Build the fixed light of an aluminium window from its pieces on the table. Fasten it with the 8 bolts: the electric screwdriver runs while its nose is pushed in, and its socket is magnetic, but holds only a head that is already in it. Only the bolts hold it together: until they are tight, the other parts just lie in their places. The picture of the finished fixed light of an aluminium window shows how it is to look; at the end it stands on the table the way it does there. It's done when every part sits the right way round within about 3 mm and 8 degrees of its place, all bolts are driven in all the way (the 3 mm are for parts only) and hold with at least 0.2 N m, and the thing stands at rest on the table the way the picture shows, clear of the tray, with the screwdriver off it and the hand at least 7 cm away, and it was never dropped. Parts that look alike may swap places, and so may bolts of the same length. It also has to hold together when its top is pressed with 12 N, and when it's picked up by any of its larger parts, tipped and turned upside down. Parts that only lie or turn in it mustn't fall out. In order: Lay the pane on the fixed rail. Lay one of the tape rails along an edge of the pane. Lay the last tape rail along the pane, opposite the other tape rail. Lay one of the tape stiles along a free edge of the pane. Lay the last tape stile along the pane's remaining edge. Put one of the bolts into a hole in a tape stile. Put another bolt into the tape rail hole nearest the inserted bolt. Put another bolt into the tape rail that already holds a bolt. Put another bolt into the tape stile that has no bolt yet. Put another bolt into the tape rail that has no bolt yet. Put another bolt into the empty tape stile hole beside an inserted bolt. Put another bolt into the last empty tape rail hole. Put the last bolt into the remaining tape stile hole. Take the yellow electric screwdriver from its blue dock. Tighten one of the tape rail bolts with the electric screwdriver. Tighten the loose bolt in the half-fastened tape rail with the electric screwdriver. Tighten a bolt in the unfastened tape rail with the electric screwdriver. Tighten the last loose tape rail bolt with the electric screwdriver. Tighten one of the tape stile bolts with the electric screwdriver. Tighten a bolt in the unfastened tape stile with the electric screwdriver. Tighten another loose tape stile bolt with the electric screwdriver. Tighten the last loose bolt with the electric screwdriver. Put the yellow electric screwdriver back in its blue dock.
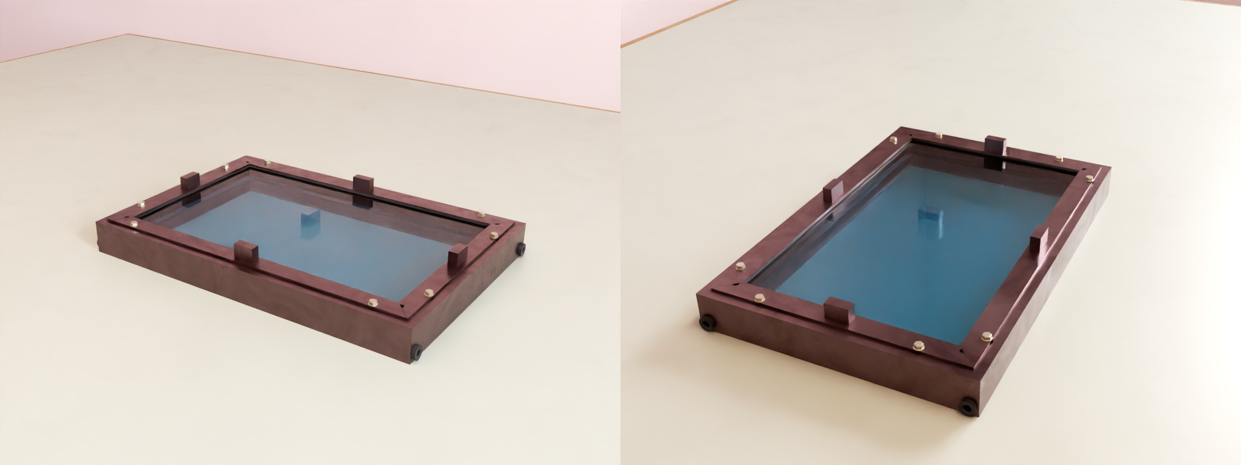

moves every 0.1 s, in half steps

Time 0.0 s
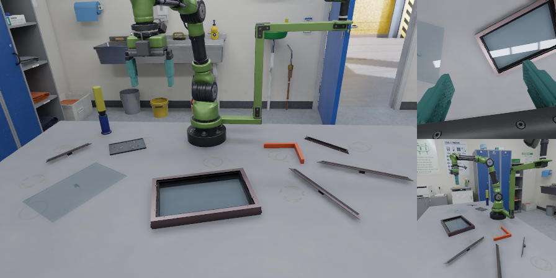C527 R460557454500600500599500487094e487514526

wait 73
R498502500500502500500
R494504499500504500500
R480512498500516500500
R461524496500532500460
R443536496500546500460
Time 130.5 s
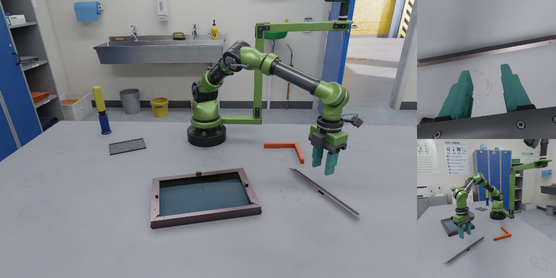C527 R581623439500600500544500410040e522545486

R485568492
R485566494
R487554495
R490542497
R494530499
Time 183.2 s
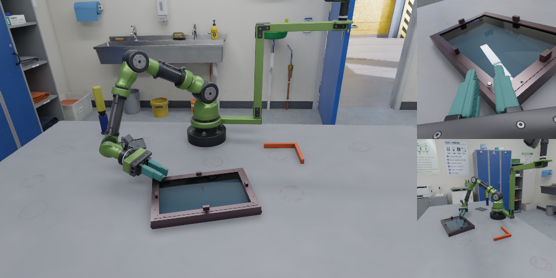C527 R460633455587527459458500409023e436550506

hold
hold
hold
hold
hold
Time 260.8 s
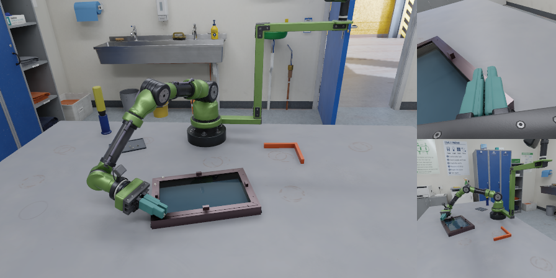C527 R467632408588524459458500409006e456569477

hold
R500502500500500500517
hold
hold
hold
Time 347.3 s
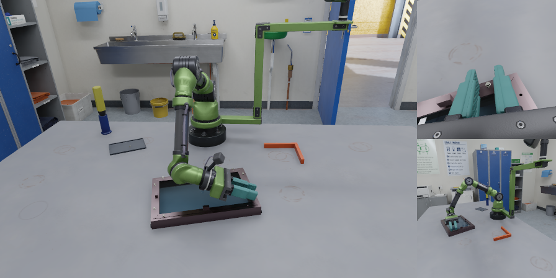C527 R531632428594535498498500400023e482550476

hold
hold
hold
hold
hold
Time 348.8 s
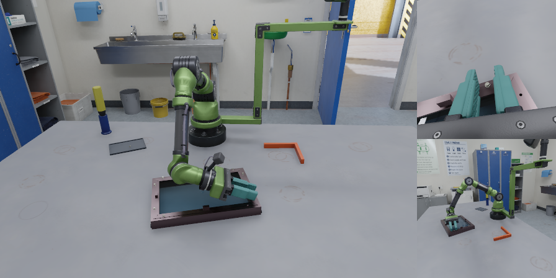C527 R531632428594535498498500400023e482550476

hold
hold
hold
hold
hold
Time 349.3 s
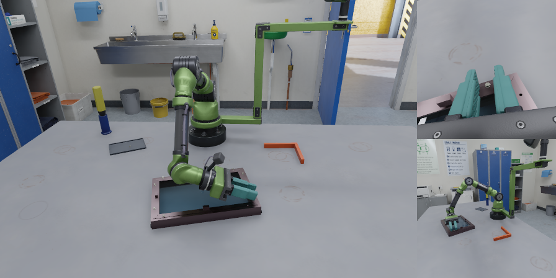C527 R531632428594535498498500400023e482550476

hold
hold
hold
hold
hold
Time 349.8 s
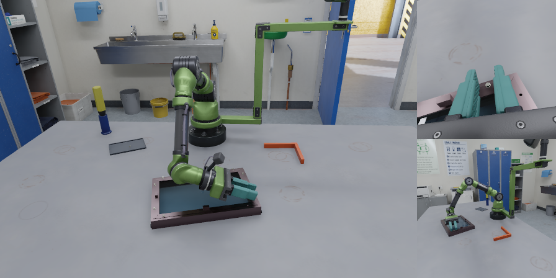C527 R531632428594535498498500400023e482550476

hold
hold
hold
hold
hold
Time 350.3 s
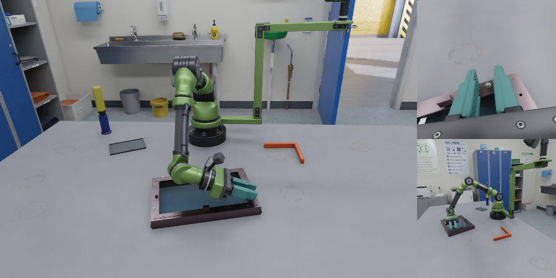C527 R531632428594535498498500400023e482550476

hold
hold
hold
hold
hold
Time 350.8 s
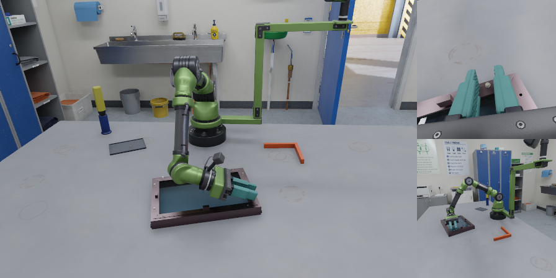C527 R531632428594535498498500400023e482550476

hold
hold
hold
hold
hold
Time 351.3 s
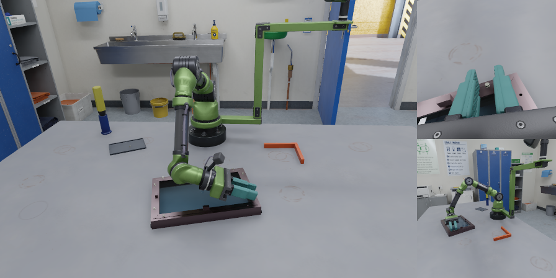C527 R531632428594535498498500400023e482550476

hold
hold
R500498500
R502488500
R498478500
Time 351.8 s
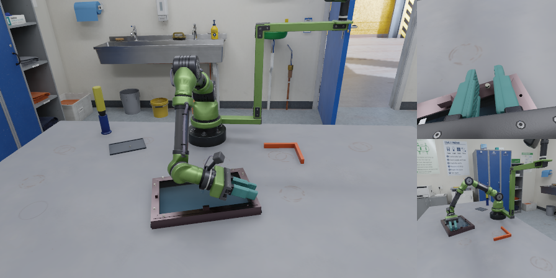C527 R531631428594535498498500400023e483550476

R488470503504502504500
R473470509509504507500
R454484517516506512500
R435498526522510516490
R423502531526512519500
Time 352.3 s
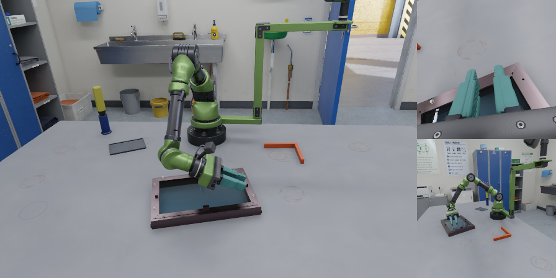C527 R521626432590543498492511401023e482542482

R418502538529514523500
R416506542527516523500
R417510546527516523500
R417508548527518523500
R417506550525518523500
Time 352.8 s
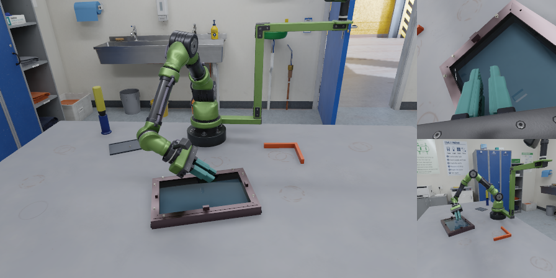C527 R498627444579562498472533410013e480534489

R416504554525520523500
R416502556523520522500
R418502558523522522500
R418502560523524524500
R421502562521524524500
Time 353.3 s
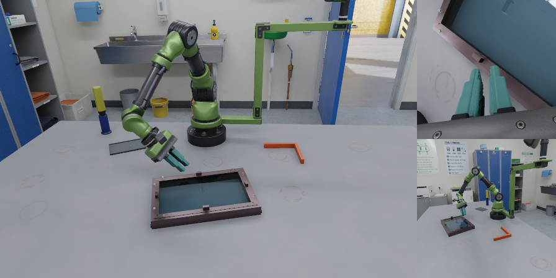C527 R475628460563577498446543428013e479528496

R421504564519524524500
R421504564519524522500e504488516
R421502565517526522500
R419502570515528524500
R418502572515528524500
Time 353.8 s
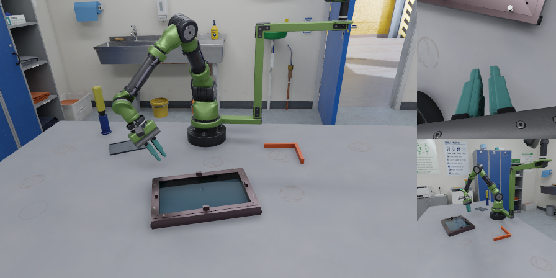C527 R455629477546589498424539449013e479524502

R420504574515528522500
R422508575513530523500
R425506581511530523500
R427502585509530523500
R430500589509530523500
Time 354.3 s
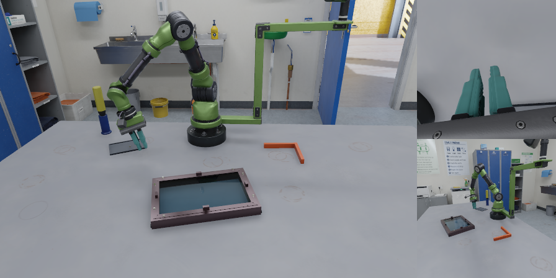C527 R431630501524597499405523481013e476523505

R432498590507530523500
R434498588505530524500
R439500584505528522500
R450508572504524518500
R464516556502516514500
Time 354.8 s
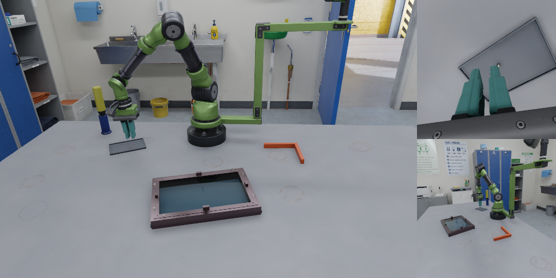C527 R415630525504600500400504509013e470523509

R481518530501508508500
R493514511500504504500
R498508502
hold
hold
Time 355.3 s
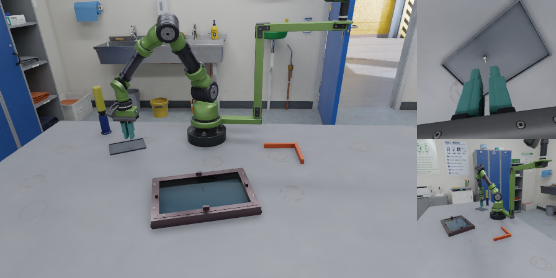C527 R412634529500600500401500513013e466524509

hold
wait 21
R500502496
R499506492
R498518484500502500500
R497530476
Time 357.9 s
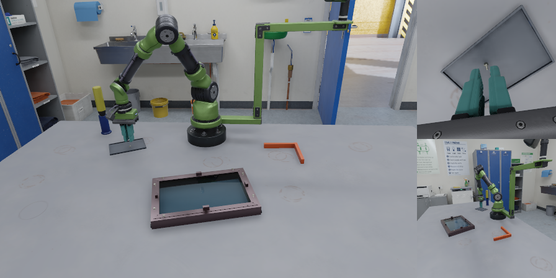C527 R412635527500600500401500514013e466526507

R497530478500502500500
R498522484
R499518492
R500514496
R500510498
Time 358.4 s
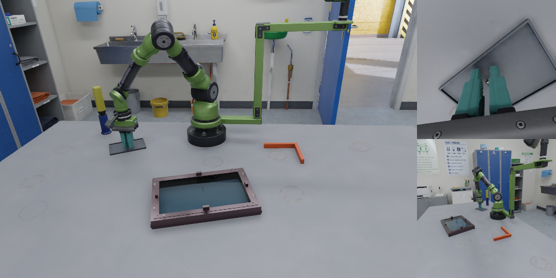C527 R411642523500600500401500514013e462529503

R500506500
R500504500
R500504500
hold
R500502500500500500487
hold
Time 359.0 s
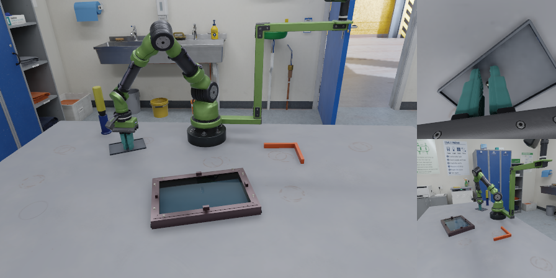C527 R411643523500600500401500514013e462530503

hold
hold
hold
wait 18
R500494500
R502482498
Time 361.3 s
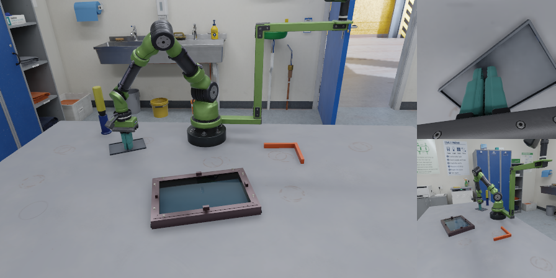C527 R411642523500600500401500514006e462530503

R507470491500498498500
R516466480497494494500
R529476458495490491500
R545488436492484487500
R558494423490478483500
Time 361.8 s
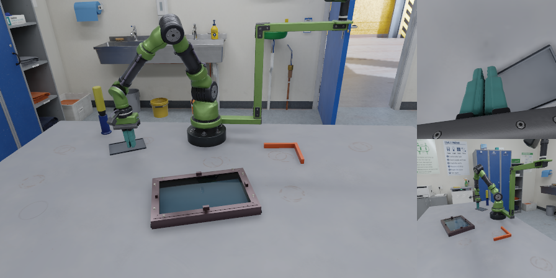C527 R420635512508600496400508504006e470525505

R567494416490476481500
R571492415488476479500
R575492417486476480500
R575492419484478482500
R575492421484478482500
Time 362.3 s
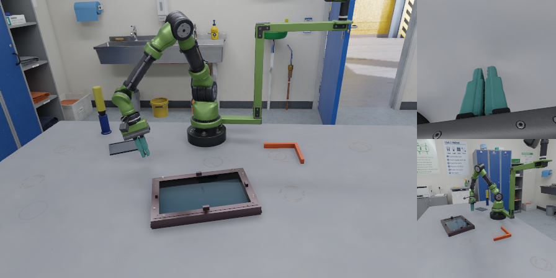C527 R440633488528595487405525479006e476523505

R574494425482478482500
R574494427480478482500
R574492425480478482500
R572492425480478484500
R574494429480480484500
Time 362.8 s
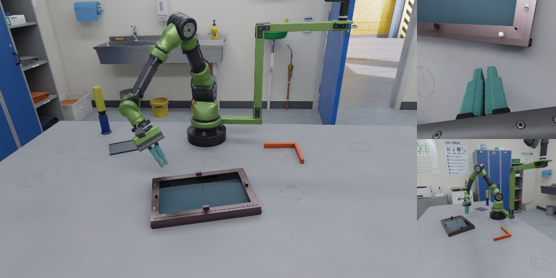C527 R460631467546586479417533455006e479523504

R579494435478480484500
R577492437476480485500
R577488437476482485500
R577488439476482485500
R580490440476482487500
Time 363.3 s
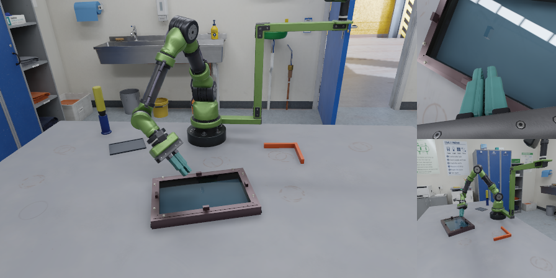C527 R482629450562573471433531433006e480525500

R580490446474484487500
R579486451474484487500
R579486453474486487500
R583488452472486487500
R585490452470486487500
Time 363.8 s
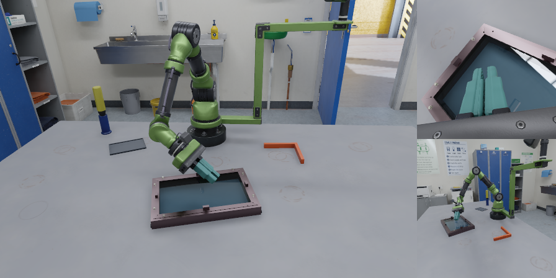C527 R502626437574558466446521419006e482529495

R587492452472488487500e517522470
R586490456472490487500
R582488462473490489500
R567498472477492491500
R550510482481494494500
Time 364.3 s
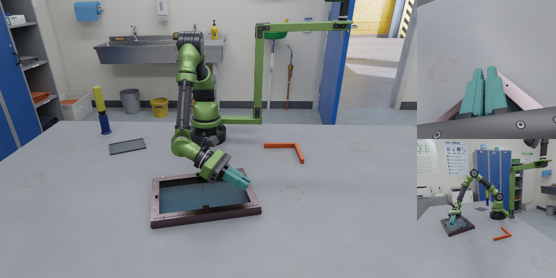C527 R526624425583539461457503410006e486535488

R527514493489498495500
R512514499
R504510502500500500500
hold
hold
hold
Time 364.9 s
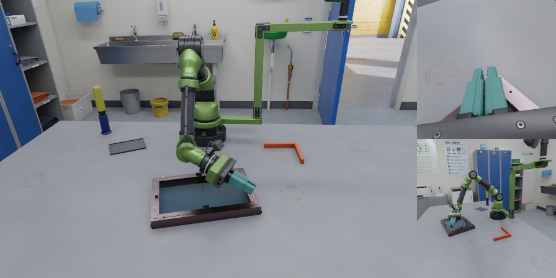C527 R529627424584537461458500409006e486538485

hold
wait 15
R498500496
R497502490
R492506479
R488510467
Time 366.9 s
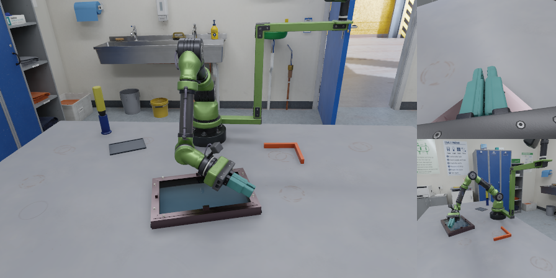C527 R528627421584537461458500409006e486539483

R489510471
R490510483
R493510493
R498508498
R500506500
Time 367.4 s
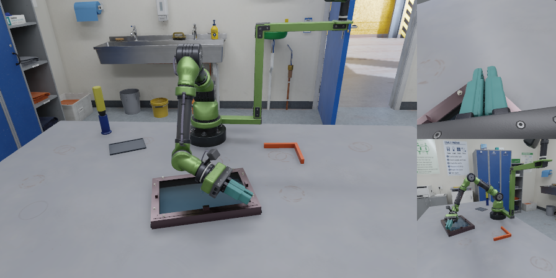C527 R526630418584537461458500409006e485543481

R500506500
R500506500
R502506500
R500506498
R500504498
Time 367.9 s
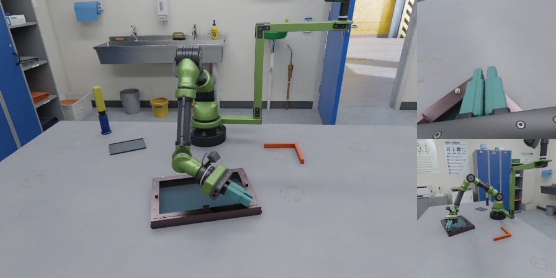C527 R526632417584537461458500409006e485544480

R500504500
hold
hold
hold
hold
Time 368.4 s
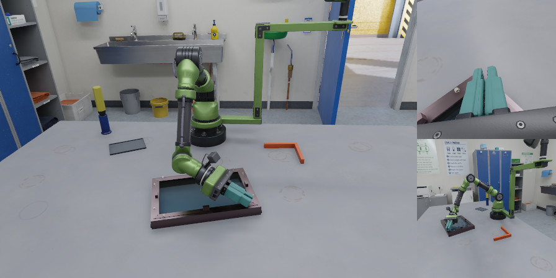C527 R526632417584537461458500409006e485544479

hold
hold
hold
hold
hold
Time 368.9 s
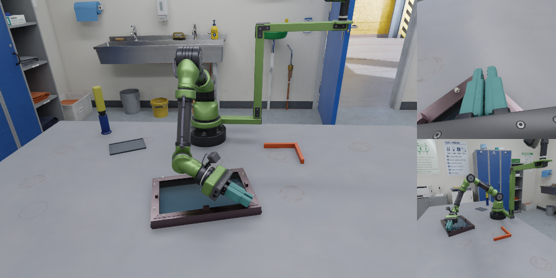C527 R526632418584537461458500409006e485544479

hold
R500502500
R500502500500500500517
hold
hold
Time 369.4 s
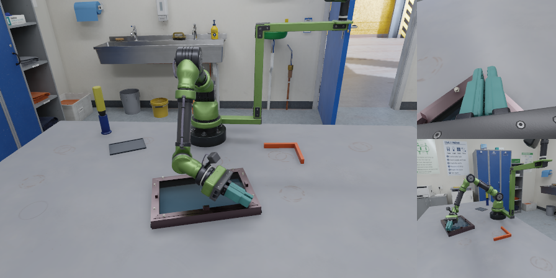C527 R526632417584537461458500409012e485544479

hold
hold
hold
hold
hold
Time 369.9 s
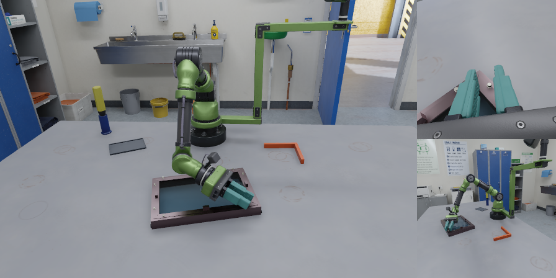C527 R526632417584537461458500409023e485544479

hold
hold
hold
hold
hold
